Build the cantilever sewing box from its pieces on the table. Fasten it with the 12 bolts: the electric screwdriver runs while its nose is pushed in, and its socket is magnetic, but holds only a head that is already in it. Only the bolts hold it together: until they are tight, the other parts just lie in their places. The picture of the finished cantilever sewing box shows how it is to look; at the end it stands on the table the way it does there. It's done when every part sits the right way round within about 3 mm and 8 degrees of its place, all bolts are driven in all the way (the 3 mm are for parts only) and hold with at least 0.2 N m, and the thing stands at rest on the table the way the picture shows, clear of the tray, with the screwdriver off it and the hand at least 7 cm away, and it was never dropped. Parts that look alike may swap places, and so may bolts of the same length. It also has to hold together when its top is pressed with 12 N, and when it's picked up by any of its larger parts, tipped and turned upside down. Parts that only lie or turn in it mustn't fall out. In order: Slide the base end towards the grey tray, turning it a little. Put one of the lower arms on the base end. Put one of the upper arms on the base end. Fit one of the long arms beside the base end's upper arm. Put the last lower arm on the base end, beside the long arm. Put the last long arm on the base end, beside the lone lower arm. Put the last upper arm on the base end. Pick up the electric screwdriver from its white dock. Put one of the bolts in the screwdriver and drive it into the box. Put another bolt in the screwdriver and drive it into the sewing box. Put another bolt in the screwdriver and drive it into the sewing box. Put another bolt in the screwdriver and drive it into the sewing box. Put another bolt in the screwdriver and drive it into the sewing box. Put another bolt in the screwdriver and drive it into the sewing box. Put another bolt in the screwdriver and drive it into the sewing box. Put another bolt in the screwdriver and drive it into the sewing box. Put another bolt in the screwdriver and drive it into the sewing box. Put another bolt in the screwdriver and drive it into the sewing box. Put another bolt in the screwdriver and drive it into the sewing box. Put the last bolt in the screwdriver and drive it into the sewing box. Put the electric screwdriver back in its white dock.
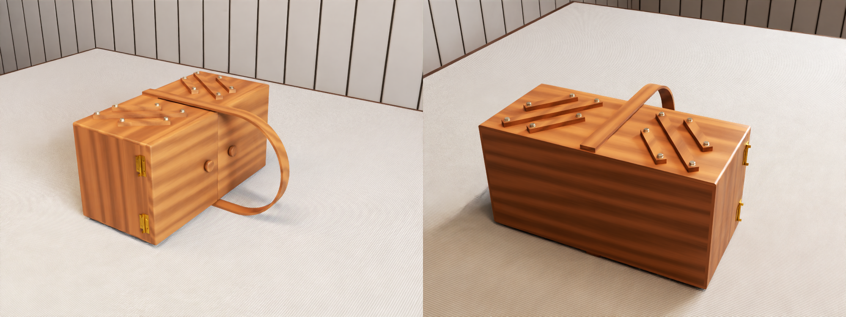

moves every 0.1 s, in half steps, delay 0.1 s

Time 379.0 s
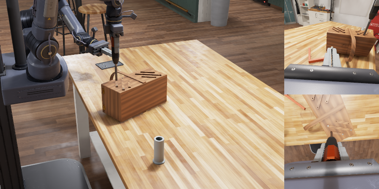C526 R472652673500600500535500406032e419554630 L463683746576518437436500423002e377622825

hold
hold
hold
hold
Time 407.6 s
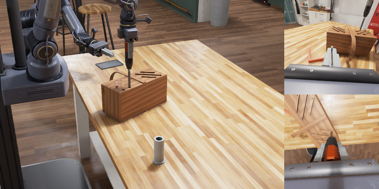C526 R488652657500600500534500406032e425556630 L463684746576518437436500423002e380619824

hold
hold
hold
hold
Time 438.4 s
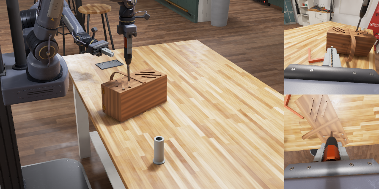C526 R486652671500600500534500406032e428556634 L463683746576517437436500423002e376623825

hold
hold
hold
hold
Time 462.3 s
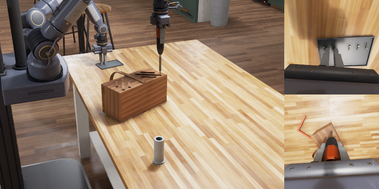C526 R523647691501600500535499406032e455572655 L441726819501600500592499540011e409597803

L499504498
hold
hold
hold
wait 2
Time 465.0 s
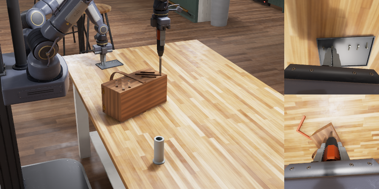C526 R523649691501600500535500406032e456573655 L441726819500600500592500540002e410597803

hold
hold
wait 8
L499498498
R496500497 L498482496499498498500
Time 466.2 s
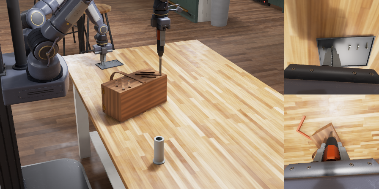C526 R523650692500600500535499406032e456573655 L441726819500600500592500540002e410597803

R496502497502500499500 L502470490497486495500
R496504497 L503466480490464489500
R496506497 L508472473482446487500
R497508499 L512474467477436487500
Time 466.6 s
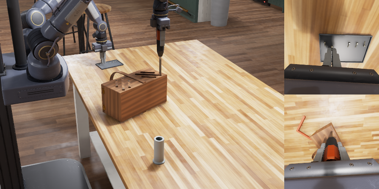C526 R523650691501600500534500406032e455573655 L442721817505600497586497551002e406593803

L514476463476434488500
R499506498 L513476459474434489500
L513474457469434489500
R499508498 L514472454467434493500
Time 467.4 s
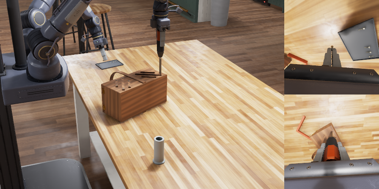C526 R523650691501600500535500406032e456573655 L448710799533590473504528596002e391589809

L515474451454442504500
R499510498 L514474450453446505500
L514474450451448506500
L514476450450450508500
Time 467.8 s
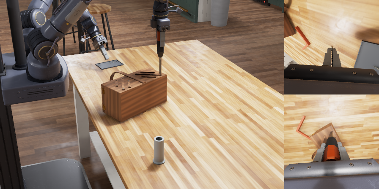C526 R523651691501600500535500406032e456573655 L451705789547580461464557574002e384591812

R498508496 L514476450448452509500
L515474451447456510500
R499508498 L514474450443456512500e490524515
L512474451444460514500
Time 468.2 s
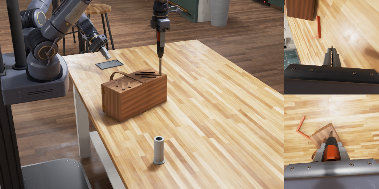C526 R523651691501600500535500406032e456573655 L455700778558566452439574527002e379596816

L512474451440462516500
L513476452439466517500
L515476451437468517500
L512476453438470519500
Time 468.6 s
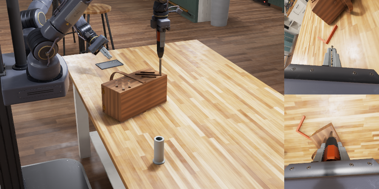C526 R523651691501600500535500406032e456574655 L458695768567549444430566475002e378602819

L510474454436474520500
L510474454436478520500
L509474452436482520500
L511474451439484521500e507550512
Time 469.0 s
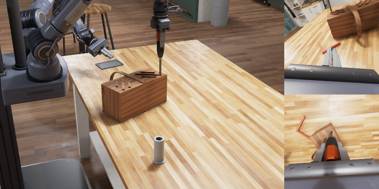C526 R523651691501600500535500406032e456574655 L461690757573531439431533435002e379611822

L510474454454488515500
L507476462476494506500
L504484473
L501492486
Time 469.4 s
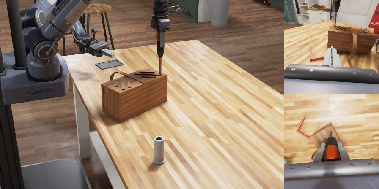C526 R523651691501600500535500406032e456573655 L463685748576518437436500423002e380619824

hold
L499498498
hold
hold
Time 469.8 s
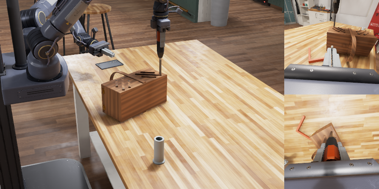C526 R523651691501600500535500406032e456573655 L463684746576517437436500423002e380619824

hold
hold
hold
hold
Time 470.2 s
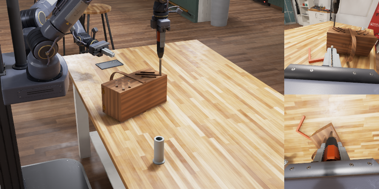C526 R523651691501600500535500406032e456573655 L463684746576517437436500423002e380619824

hold
hold
hold
hold
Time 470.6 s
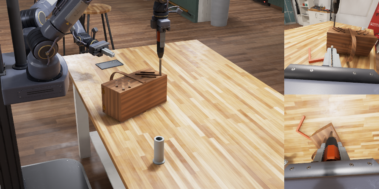C526 R523651691501600500535500406032e456573655 L463684746576517437436500423002e380619824

hold
hold
hold
hold
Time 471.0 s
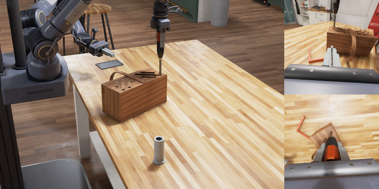C526 R523651691501600500535500406032e456573655 L463684746576517437436500423002e380619824

hold
hold
hold
hold
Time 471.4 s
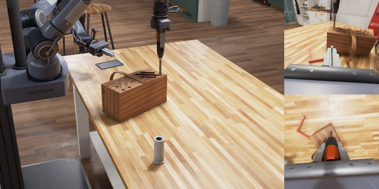C526 R523651691501600500535500406032e456573655 L463684746576517437436500423002e380619824

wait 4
R499502498
R499498498
R498498496500494500500
R496500497500490500500
R496496497
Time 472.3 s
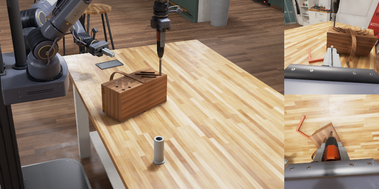C526 R523651691500600500536500407032e456573655 L463684746576517437436500423002e380619824

R496490497500498500500
R497480499
R495468503
R482464514
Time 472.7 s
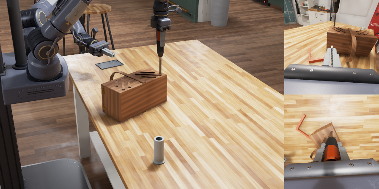C526 R523649691500600500539500408032e456573654 L463684746576517437436500423002e380619824

R465462528
R447464546500502500500
R433470558
R427476563
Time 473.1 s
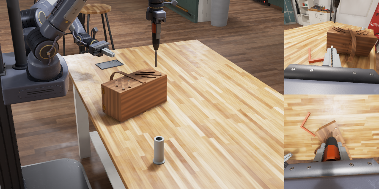C526 R516642698501600500538500408032e451569656 L463684746576517437436500423002e380619824

R429480562500502500500
R427484563
R425486564501502502500
R424488565
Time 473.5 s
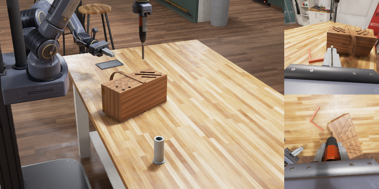C526 R501638712501600500537500407032e444564659 L463684746576517437436500423002e380619824

R424490567500502500500
R424490567
R422492566502502499500
R425496564
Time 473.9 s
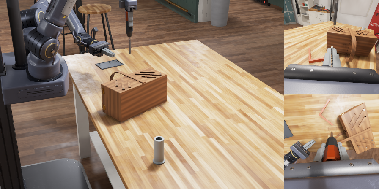C526 R484636727500600500536499407032e438562665 L463684746576517437436500423002e380619824

R430498560501502502500
R441502551
R455504539
R470504525
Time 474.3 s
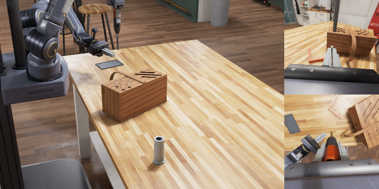C526 R469637741500600500535500406032e434561672 L463684746576517437436500423002e380619824

R482502514
R489502508
R488502507
R488502507
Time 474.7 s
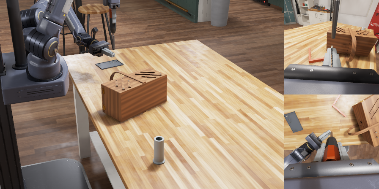C526 R464638746500600500535500406032e433562675 L463684746576517437436500423002e380619824

R489502506
hold
hold
hold
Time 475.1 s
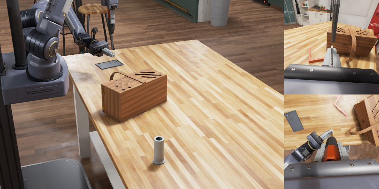C526 R463639747500600500535500406032e433562677 L463684746576517437436500423002e380619824

hold
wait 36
L497494499
L496488500
L494484501
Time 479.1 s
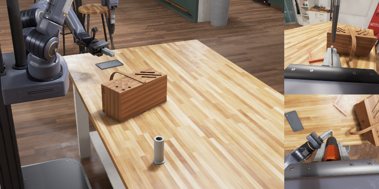C526 R463639747500600500535500406032e433562676 L463683747576517437436500423002e380619824

L496482500
L496484497
L496490497
L498494496
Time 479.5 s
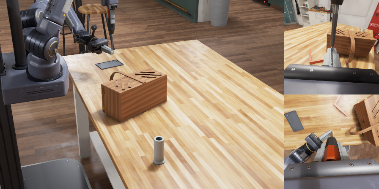C526 R463639747500600500535500406032e433562676 L462680747576517437436500423002e379615824

L499494498
hold
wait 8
R498500496500498500500
R499500498500486500500
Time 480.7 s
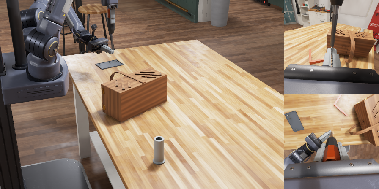C526 R463639747500600500535500406032e433562676 L462680747576518437436500423002e379614824

R499498498500472500500
R499498498500466500500
R496498497500466500500
R496498497500466500500
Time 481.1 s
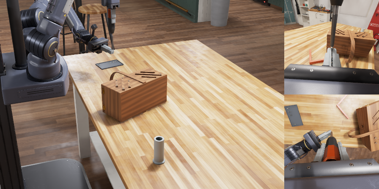C526 R463639747500600500551500414032e434563676 L462679747576518437436500423001e379614824

R496498497500464500500
R499498498500464500500
R499498498502466499500
R499496498502466499500
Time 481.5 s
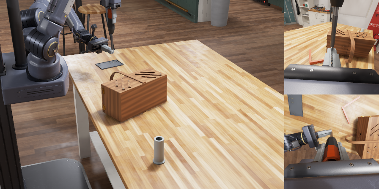C526 R462639748500600500572500431032e435563675 L462679747576517437436500423001e379614823

R498496496502466499500
R499498498500466500500
R499498498500464500500
R499500498502464499500
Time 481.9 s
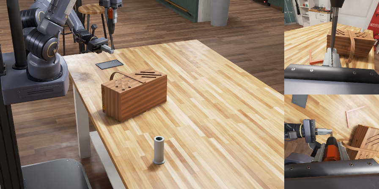C526 R462639747500600500588500452032e437564675 L462679747576517437436500423002e378614824

R498500496502470499500
R498498496500490500500
R499496498500510500500
R499498498
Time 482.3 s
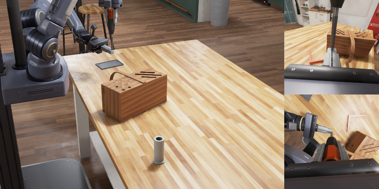C526 R462639747500600500595500469032e438564674 L462680747576518437436500423001e379614824

R496498497502504499500
R498498496
hold
R499498498
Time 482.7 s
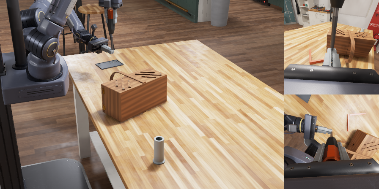C526 R462639747500600500594500465032e438564674 L462679747576518437436500423001e379614824

hold
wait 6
L498498496500500500515
L498498496500500500510
hold
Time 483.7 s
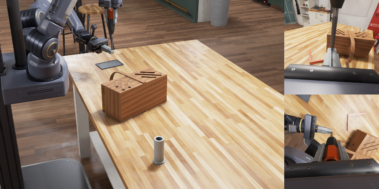C526 R462640747500600500594500465032e438564674 L462679747576518437436500423001e378614824

hold
hold
hold
hold
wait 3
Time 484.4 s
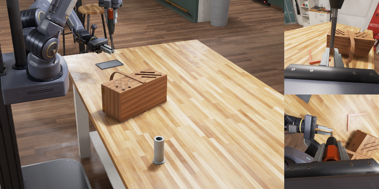C526 R462640748500600501594500465032e438564674 L462679747576517437436500423011e378614824

L499504498
L501512497
L500518496
L498520496
L498516496
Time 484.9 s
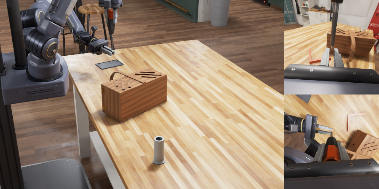C526 R462640748500600501594500465032e438564674 L462682747576517437436500423011e379617824

hold
hold
hold
hold
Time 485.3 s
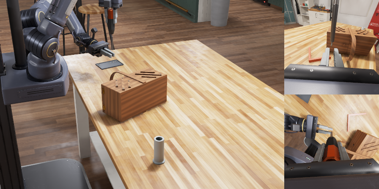C526 R462640748500600501594500465032e438564674 L462684747576517437436500423011e380619824

hold
hold
hold
hold
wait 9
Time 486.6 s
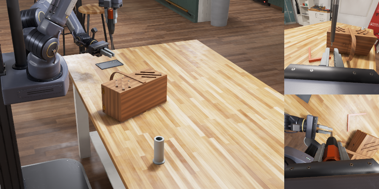C526 R462640748500600501594500465032e438564674 L462684747576517437436500423011e380619824

hold
R503496489500508500500 L497500499508502498500
R509496479500518500500 L496502502521504493500
R523498458500528500500 L494506510539510488500
R540502434500536500500 L491512518556514482500
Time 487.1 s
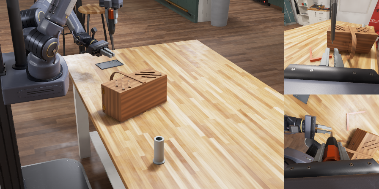C526 R463640746500600501591500459032e438564673 L462685747575521437435507424011e380617824

R552502418500540500500 L488516524566518479500
R555500415500540500500 L486516530566522479500
R555498412500540500500 L484518538565526482500
R553500411500540500500 L486522541563528483500
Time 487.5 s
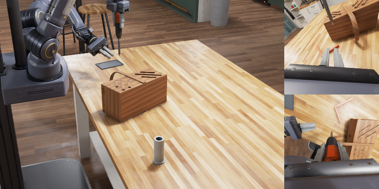C526 R474641730500600501575501434032e438561663 L460688754571538441430548447011e378607821

R554500409497540499500 L486522541563532483500
R554502409497540499500 L485520544561536483500
R552504414500538500500 L483520545561538486500
R549506422502534499500 L480522544559540487500
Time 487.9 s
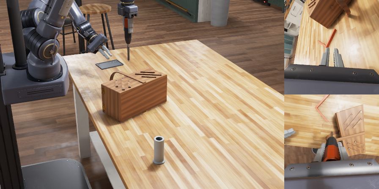C526 R487641710500600500552500414032e437559653 L457693764563557447431572495011e379596817

R542508437500524500500 L480524547557544488500
R528510458500512500500 L480524549553546490500
R514506479 L480524549552550491500
R503500492 L481522546551552494500
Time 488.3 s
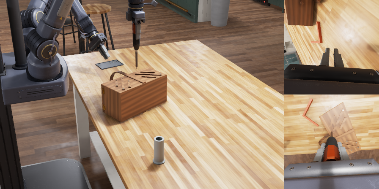C526 R496644697500600501535501406032e439560649 L453698775553573456446568548011e383588811

L480522549549554494500
L477522551547556495500
L477522551546558498500
L479522550543560500500
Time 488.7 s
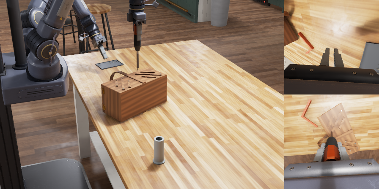C526 R497644696500600501534500406032e439560649 L449703786540585466477545586011e388584806

L478522548540562504500
L479524550539562505500
L480524547535562506500
L480522547531564508500
